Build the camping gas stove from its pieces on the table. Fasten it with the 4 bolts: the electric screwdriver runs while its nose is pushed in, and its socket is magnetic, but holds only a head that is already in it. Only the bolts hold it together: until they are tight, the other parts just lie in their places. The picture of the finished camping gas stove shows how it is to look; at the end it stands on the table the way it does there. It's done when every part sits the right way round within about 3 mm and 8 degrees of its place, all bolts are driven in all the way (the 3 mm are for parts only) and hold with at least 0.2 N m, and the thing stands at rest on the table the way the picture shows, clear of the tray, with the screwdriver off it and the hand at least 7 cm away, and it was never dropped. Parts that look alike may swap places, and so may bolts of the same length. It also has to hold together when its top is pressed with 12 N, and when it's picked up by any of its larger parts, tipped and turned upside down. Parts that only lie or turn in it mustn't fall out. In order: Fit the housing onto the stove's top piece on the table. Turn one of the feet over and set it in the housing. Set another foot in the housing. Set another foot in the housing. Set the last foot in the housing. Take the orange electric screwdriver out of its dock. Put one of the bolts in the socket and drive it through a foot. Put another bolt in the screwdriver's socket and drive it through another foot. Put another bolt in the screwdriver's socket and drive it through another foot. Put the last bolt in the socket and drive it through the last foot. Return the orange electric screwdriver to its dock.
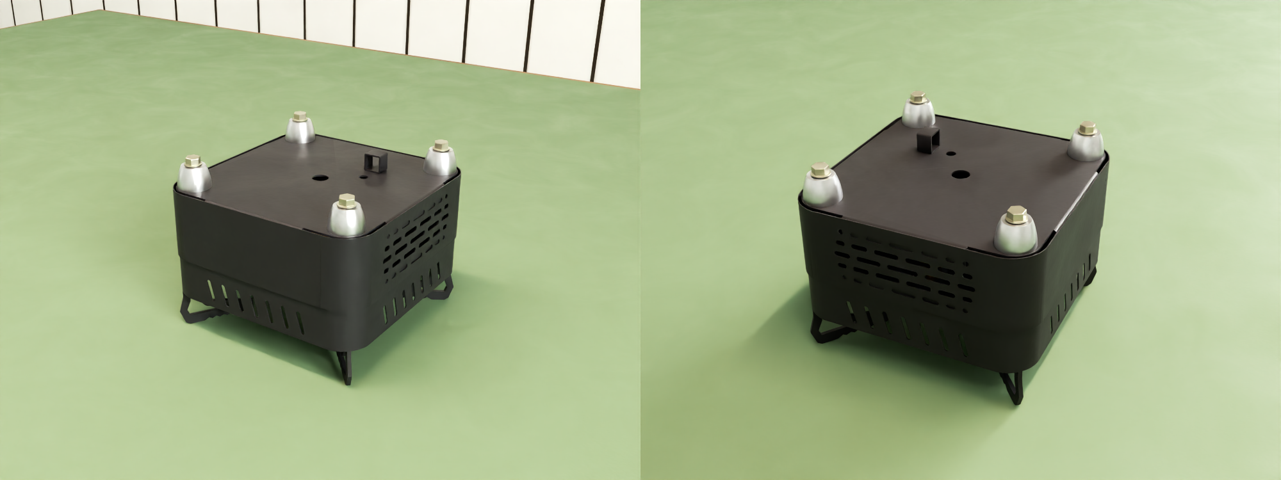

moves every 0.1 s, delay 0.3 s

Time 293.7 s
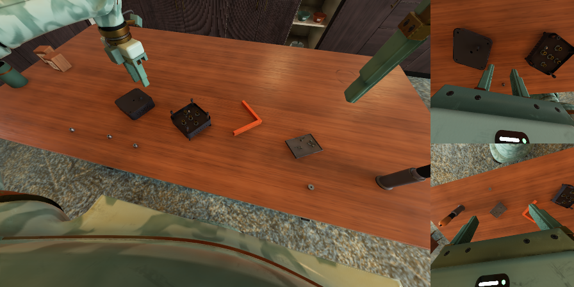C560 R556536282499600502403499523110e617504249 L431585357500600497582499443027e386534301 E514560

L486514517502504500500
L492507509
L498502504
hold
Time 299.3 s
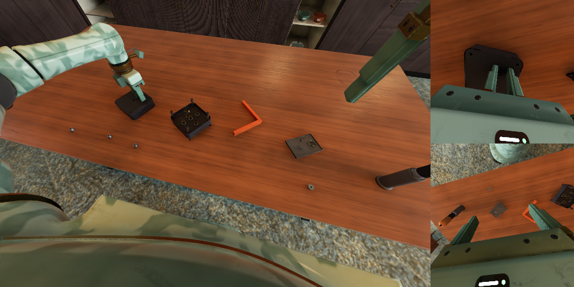C560 R556536282499600502403499523110e617504249 L417610366500600498577499436021e387545301 E514560

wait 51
R500500499500500500496
R501504499500501500500 L500495499
R503511498500502500490 L500489499
R506522497500505500500 L502477497500501500500
R508533496500507500489 L506466494
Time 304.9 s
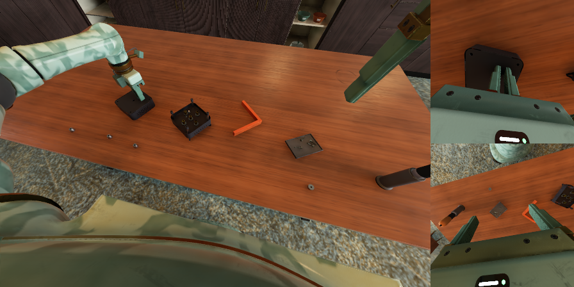C560 R556536282499600502403499523107e617504249 L417610366500600498576499436010e387545301 E514560

R510541498500509500500 L514463487500502500500
R511546502500510500490 L523466479500503500500
R513547507500510500500 L529470474500504500500
R514545512501509500490 L532471474499505500500
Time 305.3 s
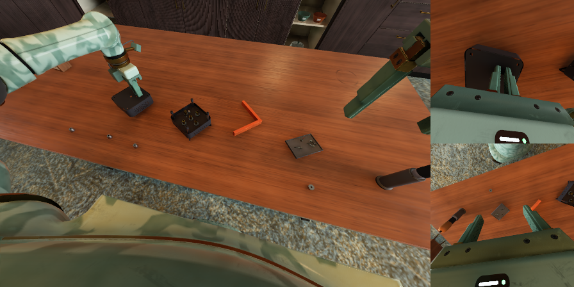C560 R558545281499600502404499529086e620509248 L418602365500600498576499435010e386542300 E514560

R514544510501509500500 L534474474499505500500
R514544505500509500490 L535476473499505500500
R512544495500509500500 L534483473499505500500
R508543484501509500490 L533492474499504500500
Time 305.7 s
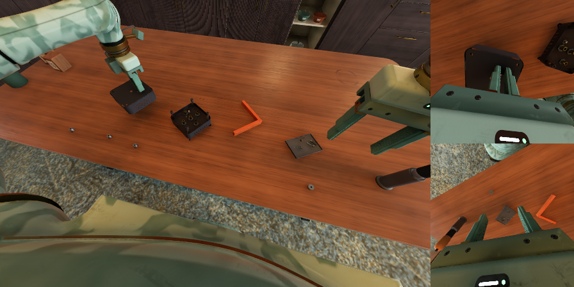C560 R563564284499600502409499542066e625521246 L429589356500600499572499431010e384537299 E514560

R507542478501509500500 L527500478499503500500
R507543477501509500491 L519503484500503500500
R508543481500509500500 L510502491
R509541488500509500497 L504501496
